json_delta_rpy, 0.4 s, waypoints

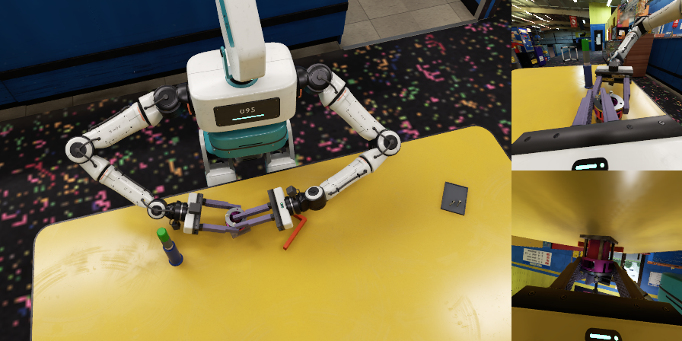R 367 -89 62, 21 95 -23, -98 21 0, 72. L 396 -84 96, 4 -98 -18, -99 -6 10, 18. Base. Camera 1045 -69 1379, -54 5 -84, 16 99 -5

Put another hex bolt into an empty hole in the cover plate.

{"right": {"position": {"x": 0.0, "y": 0.4, "z": 0.0}, "grip": 0.51}, "left": {"position": {"x": -1.1, "y": 141.6, "z": 9.6}, "rotation": {"roll": 14.0, "pitch": -18.1, "yaw": -8.4}, "grip": 0.18}, "base": {"forward": 0.0, "left": 0.2, "turn_left": 0.0}}
